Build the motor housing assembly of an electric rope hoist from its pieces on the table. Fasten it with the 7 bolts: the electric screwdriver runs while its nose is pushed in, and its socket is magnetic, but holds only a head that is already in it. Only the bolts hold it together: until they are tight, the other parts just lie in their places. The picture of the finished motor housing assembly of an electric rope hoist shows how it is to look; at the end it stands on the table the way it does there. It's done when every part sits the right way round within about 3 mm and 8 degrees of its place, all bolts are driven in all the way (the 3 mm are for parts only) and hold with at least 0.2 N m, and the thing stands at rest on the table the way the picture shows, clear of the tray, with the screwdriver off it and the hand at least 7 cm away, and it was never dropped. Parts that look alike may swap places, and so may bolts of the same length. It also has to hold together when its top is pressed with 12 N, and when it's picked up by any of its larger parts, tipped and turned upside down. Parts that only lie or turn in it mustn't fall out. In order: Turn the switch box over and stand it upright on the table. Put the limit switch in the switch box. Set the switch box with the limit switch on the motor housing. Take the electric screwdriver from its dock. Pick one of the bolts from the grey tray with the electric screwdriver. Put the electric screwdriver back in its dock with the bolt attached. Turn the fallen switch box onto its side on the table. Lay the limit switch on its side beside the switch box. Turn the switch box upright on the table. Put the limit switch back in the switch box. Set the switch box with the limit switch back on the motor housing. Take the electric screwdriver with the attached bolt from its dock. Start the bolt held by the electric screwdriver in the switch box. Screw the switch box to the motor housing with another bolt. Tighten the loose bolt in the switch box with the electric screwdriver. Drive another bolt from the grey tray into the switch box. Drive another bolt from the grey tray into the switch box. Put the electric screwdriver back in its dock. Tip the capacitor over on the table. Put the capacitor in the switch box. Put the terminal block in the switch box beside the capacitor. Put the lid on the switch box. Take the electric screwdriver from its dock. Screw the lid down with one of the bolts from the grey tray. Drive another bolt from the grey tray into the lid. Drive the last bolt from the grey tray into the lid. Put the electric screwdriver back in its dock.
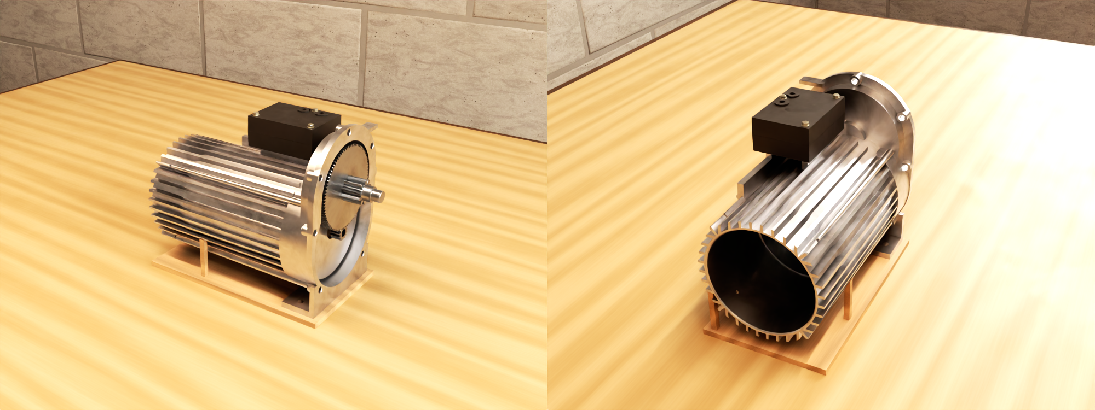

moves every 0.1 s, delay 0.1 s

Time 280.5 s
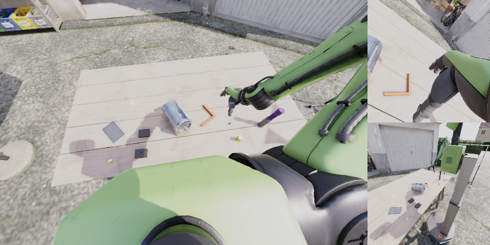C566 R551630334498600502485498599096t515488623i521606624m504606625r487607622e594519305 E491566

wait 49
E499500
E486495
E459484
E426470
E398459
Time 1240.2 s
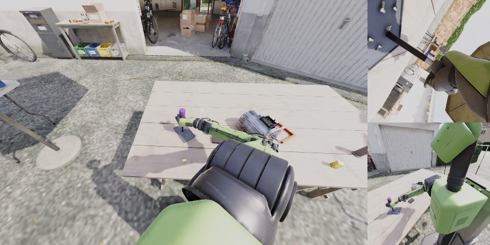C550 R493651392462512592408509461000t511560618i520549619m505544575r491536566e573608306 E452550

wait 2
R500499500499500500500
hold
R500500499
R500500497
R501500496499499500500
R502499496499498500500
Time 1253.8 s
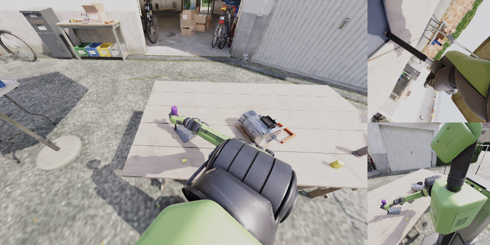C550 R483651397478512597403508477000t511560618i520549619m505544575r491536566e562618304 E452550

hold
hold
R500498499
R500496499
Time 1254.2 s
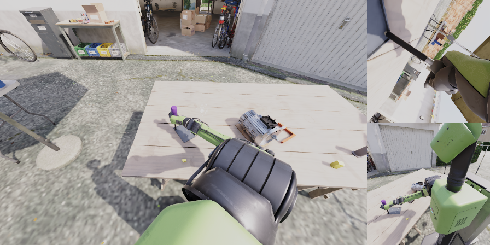C550 R483650397478512597403508477000t511560618i520549619m505544575r491536566e562618304 E452550

R501495499
R501495499
R502497505500501500500
R503499511500503500500
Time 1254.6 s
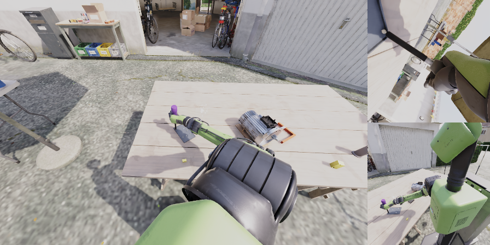C550 R483649398478512597403509476000t511560618i520549619m505544575r491536566e563617305 E452550

R502499509
R501499503
hold
R500499499t510520488
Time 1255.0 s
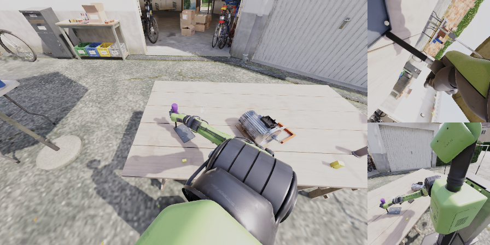C550 R484649401480512597403509479000t511560618i520549619m505544575r491536566e562617306 E452550

hold
R500499499499500500500
hold
hold
hold
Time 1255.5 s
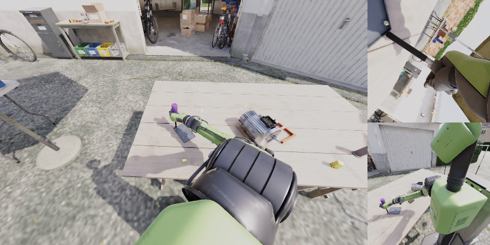C550 R484649401480512597403508479000t511560618i520549619m505544575r491536566e561617306 E452550

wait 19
R501497499t511521488
R500491499499499500500
R500488499t508520488
Rt508522487i501486493m501500497
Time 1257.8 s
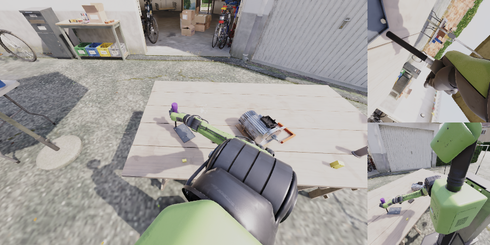C550 R484647401479512597403508478000t511560619i520549619m505545575r491536566e562616307 E452550

hold
Ri501485492
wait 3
Rt509522487
hold
R502497499501498499500
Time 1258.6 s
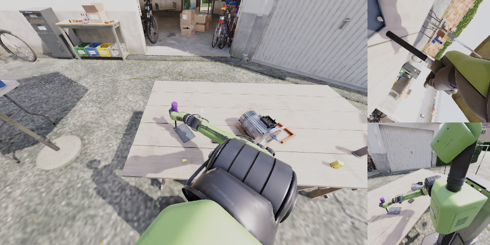C550 R484646401479512597403508478000t511560619i520548620m506545575r491536566e563615307 E452550

R505495500504497497500
R509493500506496495500
R512491500508494493500
R513490500509493492500
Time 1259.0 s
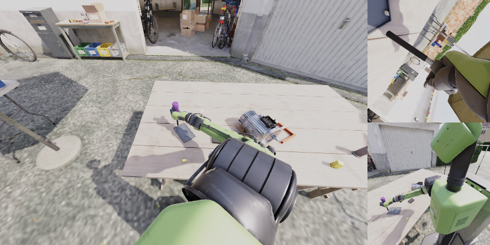C550 R487644401475506597405515474000t511560619i520548620m506545575r491536566e565613308 E452550

R512490500509493492500
R510491499509493492500
R509491498510492493500
R509490498510492493500
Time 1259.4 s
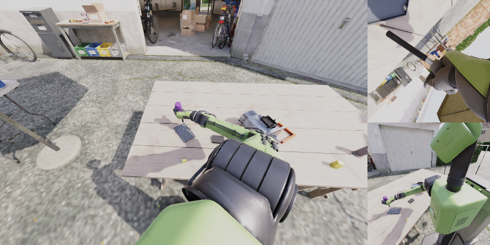C550 R491639401464496593411531467000t511560619i520548620m506545575r491536566e571606311 E452550

R509490498509492493500
R508490497509492493500
R507490496509492493500
R506490495509492493500
